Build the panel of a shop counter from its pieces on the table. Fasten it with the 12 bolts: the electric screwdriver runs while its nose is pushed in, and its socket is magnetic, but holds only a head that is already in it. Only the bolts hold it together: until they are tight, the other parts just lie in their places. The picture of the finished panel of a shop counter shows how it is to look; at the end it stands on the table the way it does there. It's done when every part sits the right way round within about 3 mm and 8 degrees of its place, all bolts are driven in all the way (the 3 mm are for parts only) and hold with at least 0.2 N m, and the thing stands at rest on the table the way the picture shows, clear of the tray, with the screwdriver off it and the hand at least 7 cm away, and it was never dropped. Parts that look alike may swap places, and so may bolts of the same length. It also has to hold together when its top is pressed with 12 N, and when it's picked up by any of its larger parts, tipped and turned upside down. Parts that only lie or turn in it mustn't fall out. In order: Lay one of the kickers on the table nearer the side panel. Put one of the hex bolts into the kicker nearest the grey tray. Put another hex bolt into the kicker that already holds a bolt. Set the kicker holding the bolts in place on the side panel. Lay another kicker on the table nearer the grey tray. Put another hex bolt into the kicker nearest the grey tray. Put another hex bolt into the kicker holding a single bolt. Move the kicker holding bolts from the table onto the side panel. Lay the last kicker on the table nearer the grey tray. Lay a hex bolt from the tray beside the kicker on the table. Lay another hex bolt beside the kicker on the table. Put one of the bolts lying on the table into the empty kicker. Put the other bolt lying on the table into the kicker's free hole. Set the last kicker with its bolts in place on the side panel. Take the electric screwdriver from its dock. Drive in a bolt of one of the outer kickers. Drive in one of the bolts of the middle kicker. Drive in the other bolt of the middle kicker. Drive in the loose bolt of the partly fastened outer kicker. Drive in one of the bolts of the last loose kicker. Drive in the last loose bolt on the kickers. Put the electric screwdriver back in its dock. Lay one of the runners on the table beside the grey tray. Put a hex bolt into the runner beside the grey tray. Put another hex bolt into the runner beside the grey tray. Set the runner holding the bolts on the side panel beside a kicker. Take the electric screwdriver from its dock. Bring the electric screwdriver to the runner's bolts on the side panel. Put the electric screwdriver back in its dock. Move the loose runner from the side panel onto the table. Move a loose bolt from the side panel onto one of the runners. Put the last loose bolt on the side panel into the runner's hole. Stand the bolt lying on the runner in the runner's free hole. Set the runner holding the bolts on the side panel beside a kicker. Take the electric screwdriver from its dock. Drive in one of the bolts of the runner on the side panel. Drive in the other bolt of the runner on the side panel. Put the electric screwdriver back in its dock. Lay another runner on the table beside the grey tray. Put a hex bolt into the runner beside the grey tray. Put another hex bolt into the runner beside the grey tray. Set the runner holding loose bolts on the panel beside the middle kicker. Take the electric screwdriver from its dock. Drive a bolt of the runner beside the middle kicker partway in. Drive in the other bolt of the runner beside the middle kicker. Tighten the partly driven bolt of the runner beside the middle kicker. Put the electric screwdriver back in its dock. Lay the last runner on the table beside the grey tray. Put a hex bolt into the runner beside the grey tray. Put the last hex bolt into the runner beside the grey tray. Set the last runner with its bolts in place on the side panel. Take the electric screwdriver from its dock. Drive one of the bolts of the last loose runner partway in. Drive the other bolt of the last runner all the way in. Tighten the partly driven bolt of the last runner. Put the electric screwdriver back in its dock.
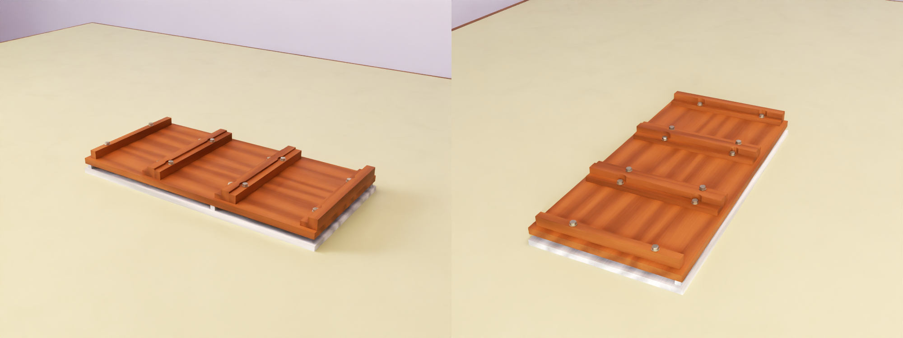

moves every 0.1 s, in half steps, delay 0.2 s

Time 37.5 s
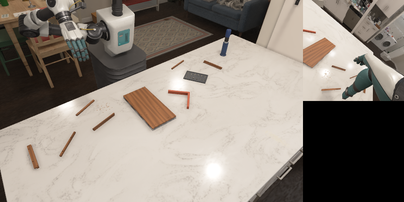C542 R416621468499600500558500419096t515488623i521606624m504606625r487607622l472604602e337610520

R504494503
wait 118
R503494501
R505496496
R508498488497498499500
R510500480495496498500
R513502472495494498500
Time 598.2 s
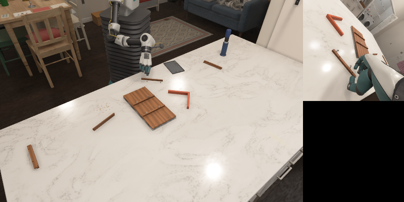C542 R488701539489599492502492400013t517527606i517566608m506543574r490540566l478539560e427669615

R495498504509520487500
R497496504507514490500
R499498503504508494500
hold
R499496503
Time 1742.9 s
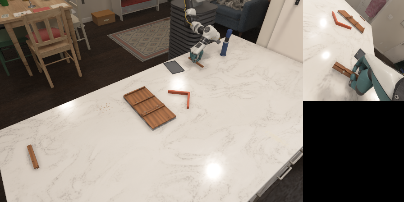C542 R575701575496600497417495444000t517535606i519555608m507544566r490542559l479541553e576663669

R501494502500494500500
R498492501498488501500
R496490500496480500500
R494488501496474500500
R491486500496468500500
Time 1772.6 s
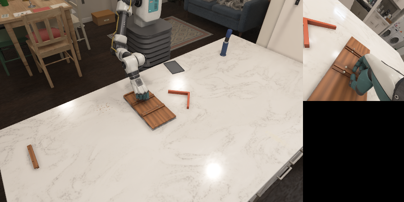C542 R485702478502600503553501415000t517534606i519555608m507544566r490542559l479541553e442670569

hold
hold
hold
hold
hold
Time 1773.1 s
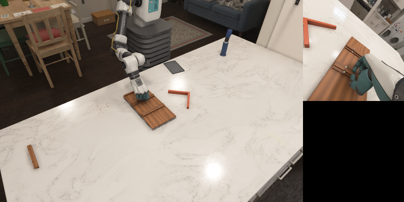C542 R485702478502600503553501415000t517534606i519555608m507544566r490542559l479541553e442670569

hold
hold
hold
hold
Rt500502499i500498499
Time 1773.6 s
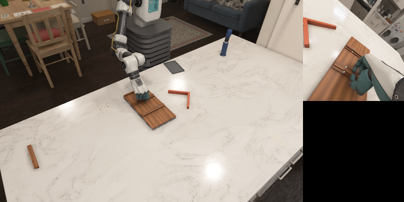C542 R485702478502600503553501415000t517534606i519555608m507544566r490542559l479541553e442670569

Rt500499500i500499500
Rt500498500i500502500
Rt500498500
Rt500499500i499505500m500500501r500500501l500500501
Rt500502500m500500502r500500502l500499502
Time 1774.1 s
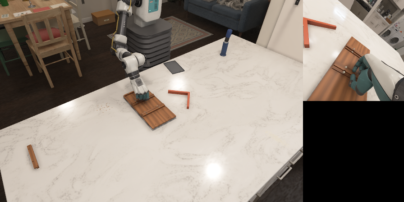C542 R485702477502600503553501415001t517533606i519556608m507544566r490542559l479541553e442670569

Rt500499500i499505500m500501504l500499504
Rm500501504r500500502l500499504
R501492502m500501503r500500502l500499504
R501488502m500500502r500500502l500500502
R496482502m500500502r500500502
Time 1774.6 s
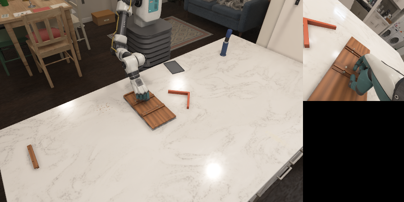C542 R485702477502600503553501415006t517532606i518562608m507544571r490541562l478539557e442670569

R489476501r500500502l501500501
R473474499498498501500t500496500i499504499m500500502
R454474495
R438482494497496504500m500499501r500499501
R430488493497496504500i500501500
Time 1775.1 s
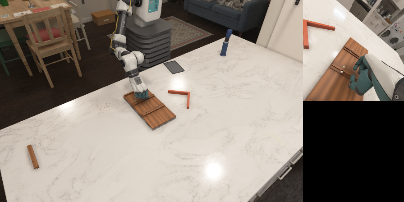C542 R482698477501600502554501416010t517530606i518564608m507544573r490541565l479539560e437668568

R440494495r500499501
R457496498498498501500
R476496500
R489496501
hold
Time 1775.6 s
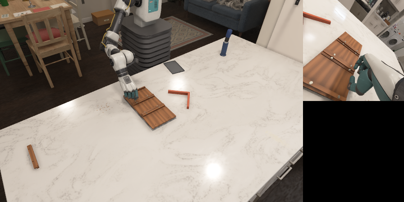C542 R468696475499600500556501417012t517528606i517566607m507543574r490540566l479539560e425662567

hold
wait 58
R502494504498498501500
R503492507497494499500
R510490511495488498500
R517490517491482495500
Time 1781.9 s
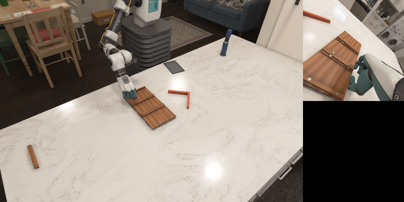C542 R467696475499600500557500418012t517528606i517566607m507543574r490540566l479539560e424662568

R522488523487474495500
R528484527484468494500
R530482530483464492500
R531484530485464492500
R531484530483466492500
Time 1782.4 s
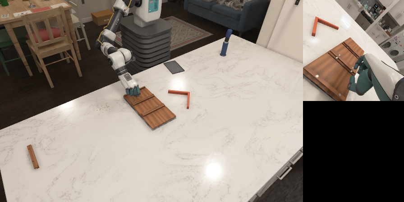C542 R473694479504599490572491431012t517528606i517566607m507543574r490540566l479539560e417660570

R534484530482466491500
R535486532482464491500
R533484533482464491500
R533482533481466491500
R534482535481466491500
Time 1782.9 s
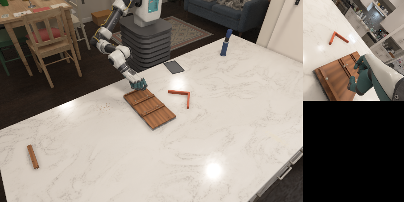C542 R481691485516597479588477458012t517528606i517566607m507543574r490540566l479539560e410657572

R535482537481466491500
R533482538481466491500
R530484537481466491500
R530484537481466491500
R531484538480468490500
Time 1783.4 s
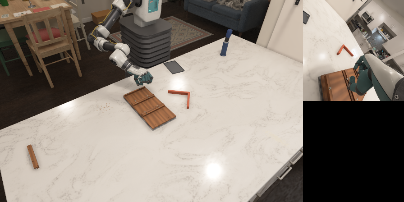C542 R490687493529591470593466489012t517528606i517566607m507543574r490540566l479539560e406653573

R531482538478468490500
R533480538478468490500
R533480538480468490500
R532482536479468488500
R530484537477468489500
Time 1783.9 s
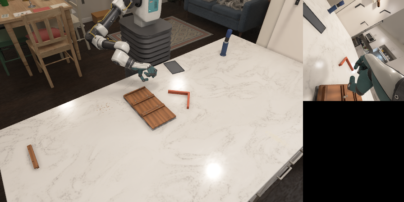C542 R498683502546581464589460522012t517528606i517566607m507543574r490540566l479539560e405652573

R528486537476470487500
R527486538478470486500
R527486538478470486500
R528486537476470487500
R530486537476470487500
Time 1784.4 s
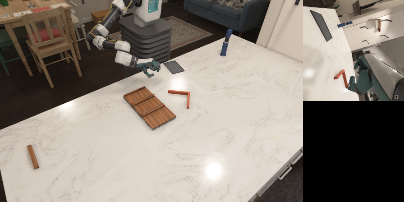C542 R505680511563568464575458552012t517528606i517566607m507543574r490540566l479539560e406653573

R528484536478470486500
R528482536478470486500
R527482538477470484500
R527484538477470484500
R522486538477472484500
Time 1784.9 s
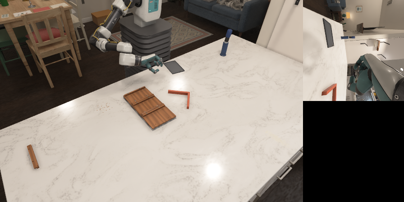C542 R513676519579553470553463576012t517528606i517566607m507543574r490540566l479539560e412659573

R521486536477472484500
R522484538476472482500
R522484538476472482500
R524484537476472482500
R523486536477472484500
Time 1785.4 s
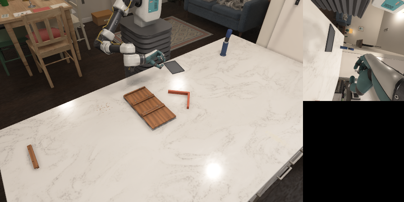C542 R519672529592536482528474592012t517528606i517566607m507543574r490540566l479539560e418664573

R523484536479472483500
R523486536479472483500
R525484535476472482500
R523484531478474481500
R520482528482476484500
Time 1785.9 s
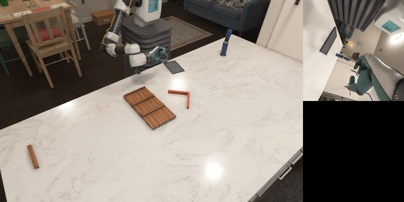C542 R525669538598520500502490599012t517528606i517566607m507543574r490540566l479539560e429669572

R515486524485482487500
R513490518489488492500
R508494512493492494500
hold
hold
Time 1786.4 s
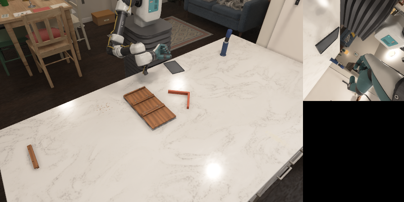C542 R529666544599509513486504599012t517528606i517566607m507543574r490540566l479539560e436671572

hold
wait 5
B501505504
B502515512
B504528522
B505540532
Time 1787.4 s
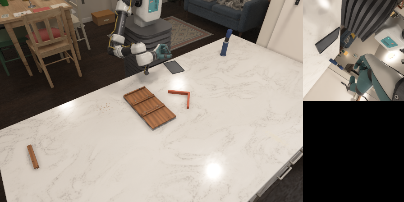C542 R530665545598508515484505599012t517528606i517566607m507543574r490540566l479539560e440671572

B506551540
B507559547
B507564551
B507565552
B507564552
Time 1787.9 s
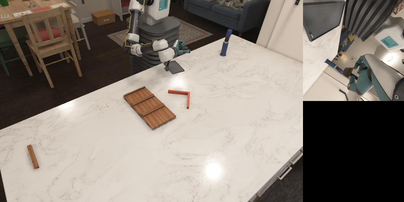C542 R567665565595508529471505596012t517528606i517566607m507543574r490540566l479539560e476672581

B506560549
B506554544
B505547537
B504537529
B503524520
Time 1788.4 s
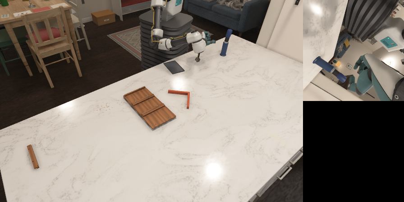C542 R611665600588509546454505588012t517528606i517566607m507543574r490540566l479539560e514671596

B502511509
hold
hold
hold
hold
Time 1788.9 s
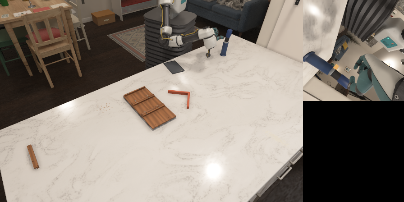C542 R618665607587508549450505587012t517528606i517566607m507543574r490540566l479539560e522671600

hold
hold
hold
hold
R499498503
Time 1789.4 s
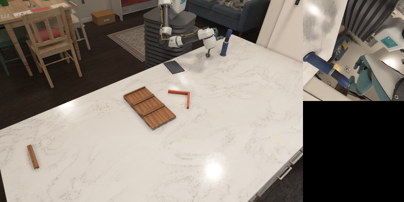C542 R618665607587508549450505587012t517528606i517566607m507543574r490540566l479539560e522671600

hold
hold
R499496503
hold
hold
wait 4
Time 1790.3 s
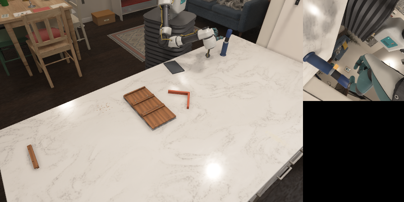C542 R618665607587508549450505587012t517528606i517566607m507543574r490540566l479539560e522671600

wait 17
Rt501497504i499504506m499500504r500500501
Rt501487514i499516516m499503521r500498512l500499504
Rt501473517i500530516m498525542r498512541l500500525
Rt499468512i503532508m498549544r497541553l497523545
Rt499474503i505521501m499557528r497567539l491557539
Rt497486499m500534509r500550515l492563516
Ri502502500m500519501r501528500l496541497
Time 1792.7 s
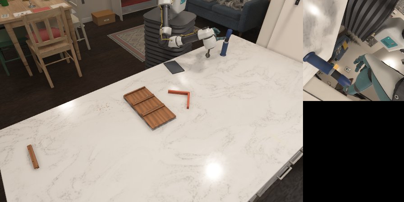C542 R618665607587508549451505587087t517494624i519603624m504588625r487577622l476562606e522671600

Rm500507499r500510498l500516494
Rt500499500
hold
hold
hold
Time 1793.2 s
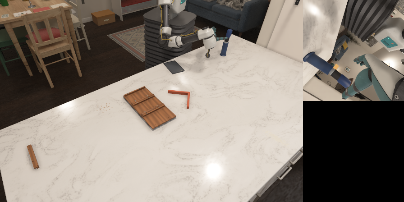C542 R618665607587508549450505587096t515488623i521606624m504606625r487607621l472604602e522671600

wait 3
R502496504t500507501i500495501m500494500r500494500l500497502
R510498507
R518498511t500506501i500495500m500495500r500494500l500497502
R532500516t500507502i500497501m500500501l501498501
R542502520t500513503i500493502m500498501
R550504523t500519503i500490502m500496501
R557504527498502501500t500519501i500490501m500495500
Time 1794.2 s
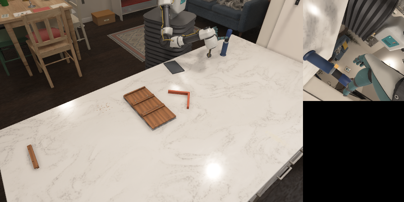C542 R623666609587508549450505587088t515497625i521599626m504601626r487600621l472600605e529674603

R562504529t500513500m500496500
R560504529t499482497i500509498m500502499
R556502529i500511498
R550500527
R543500526
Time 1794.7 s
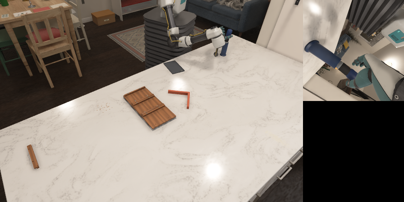C542 R638668616587509549451505587080t515502626i521596626m504598625r487600621l473600605e544676612

R533500524m500501500
R527500520
R518498516
R513498509
R507496506
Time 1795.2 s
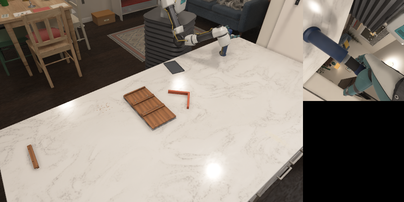C542 R646669621587509548451505587089t514495624i521599625m504599625r487600621l473600605e553676618

hold
hold
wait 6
Rt502503501i500492501m500498500
Rt508517502i500463494m500478497r500489501l500497501
Rt513540498i500442467m501449476r501462492l502474505
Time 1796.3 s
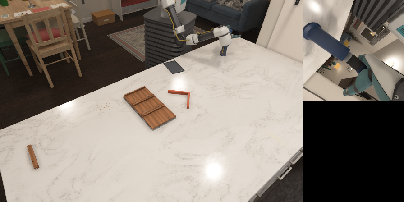C542 R648668621587509548451505587089t515495624i521599625m504599625r487600621l473600605e554676618

Rt514558484i500455445m501447453r502441464l505445491
Rt512551478i500482450m501467446r503452443l506441461
Rt507528484m500491463r502479449l505469446
Rt503511491i500503485m500499484l500493463
Rt501508492i500504486m500501487r500502487l498503483
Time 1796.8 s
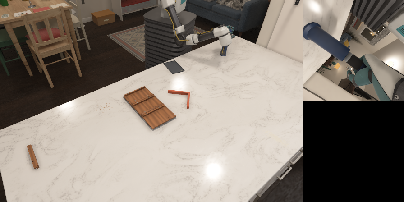C542 R648668621587509548451505587000t532556610i521539577m505540576r490537576l480536583e554676618

Rt501507491i500505486m500502487r500503487l500503488
Rt500507492i500506485m501503487r500503486l500504488
Rt501507494i500507486m500505488r500504485l501505492
Rt500508494i500508484m500504485r499505484l502505492
Rt500506496i501509484m500506486r499506484l503504495
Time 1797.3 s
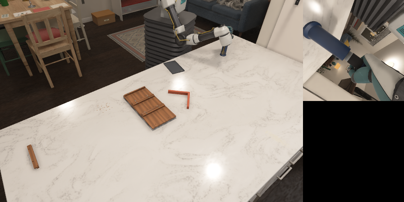C542 R648668621587509548451506587000t534562601i520538574m506538574r490534570l475535557e554676618

Rt499506497m500505484r499507483l504503496
Rt499506497i501509484m500507485r499508482
Rt499507497i501508483m500507484r499509483l504503497
Rm500508483r499508482l505502498
Ri500508483r499509482
Rt498508496i500508482
Rm500508482r499508482l506502498
Rr499508481l506502499
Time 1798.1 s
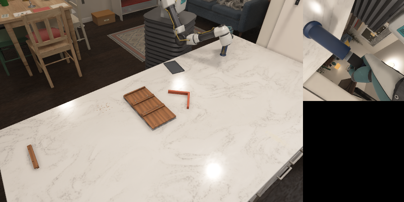C542 R648668621587509549451507587000t535564603i520538573m506537573r491534569l476538553e554676618

Ri500508481m499507482
Rt499509495m499507481r499508480l507502499
Rt498509494
Ri500508481r499508480l507502500
Rt498510493m500507480r499508479l508502500
Ri500508480
hold
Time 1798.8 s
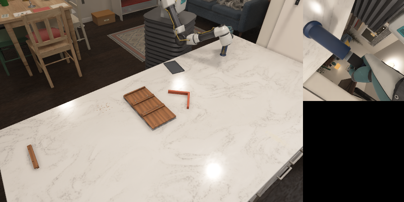C542 R648668621587509549451507587000t534564603i520537573m506537572r491533568l476538552e554676618

Rt498510493i500508480m499508480r499509478l509502501
Rm499508479
Ri500508479r498509478
Rt498510493m499508479l510502502
Ri500508479
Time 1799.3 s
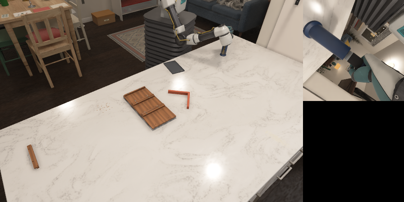C542 R648668621587509549451507587000t535564602i520537572m506536571r491532568l476538552e554676618

R495494503t498511493
R495488503
R497470504i500508479l510502503
R499446503t497511492
R502424504
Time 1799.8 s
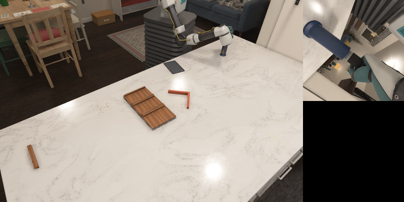C542 R648667621587509549451507587000t535565602i520536572m506536571r491532567l476537552e554676618

R503412505l511502504
R502410504504502503500
R499416498504504503500l511502505
R489434485504508500500
R476458467504516500500l511502506
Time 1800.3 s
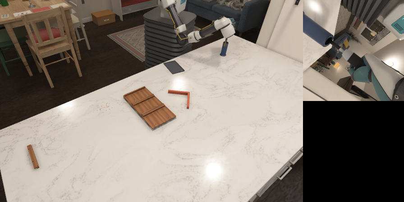C542 R648650621587510548451506587000t535565602i520536572m506536571r491532567l476537552e558671613

R461484445503524501500m498508479
R452506425500528500500
R450522415500532500500l511503508
R451526413500534500500
R451522413500534500500
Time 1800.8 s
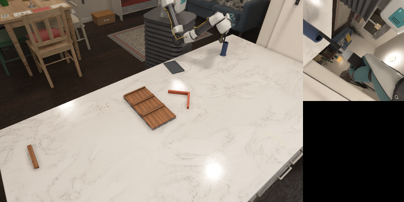C542 R641645607594509533467505594000t535565602i520536572m505535571r491531567l476537552e540670602

R449520414500534500500t497510493
R450518415500532500500
R454516420498530501500l511503509
R463510435498524501500
R474506459500516500500t497510494
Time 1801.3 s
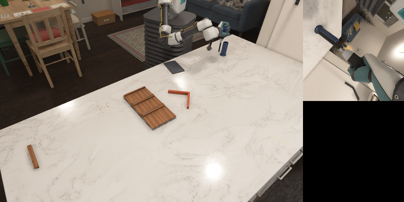C542 R629651584599509505494504600000t535565602i520536572m505535571r491531567l476537552e514662591

R487500482500508500500l511503510
R494498496
Rm499508479l511504510
Rl511504511
hold
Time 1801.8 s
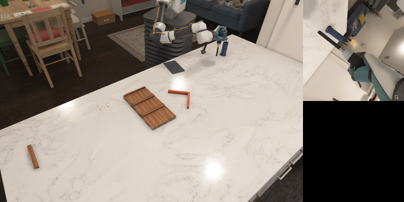C542 R624652576600508495504505600000t535565603i520536572m505535571r491531567l477537552e507658589

hold
Rl511504512
R499496503501502502500
Ri499508479
R499496503499500503500l511504513 B500499500
B499497500
B498494500
R499496503l510505514 B497491500
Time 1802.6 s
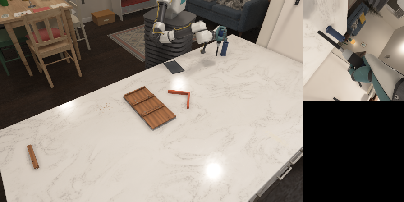C542 R624652575599509495505505600000t535565603i520537572m505535571r491531568l477537552e506658589

Ri500508479 B495488500
B494484500
Rl510505515 B493481500
B493479500
B492476500
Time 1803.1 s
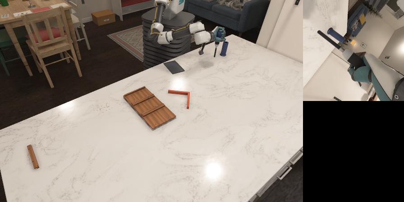C542 R619652572599509495505505600000t535565603i520537572m505536571r491531568l476537553e500658584

B490473500
B489470500
R497494504 B488468499
Rt497510492 B488466499
B487463500
